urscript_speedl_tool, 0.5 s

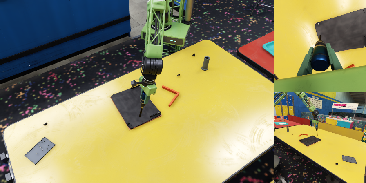R 7 1017 868, -19 98 -11, -45 1 89, 36. Base. Camera 1971, -2 73 68, 100 3 0

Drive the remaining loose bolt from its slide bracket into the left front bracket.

speedl(in_tool([-0.072, 0.000, 0.002, -0.02, -0.37, 0.00]), a=5)
rq_move(192)
set_base([0.000, 0.000, 0.000])
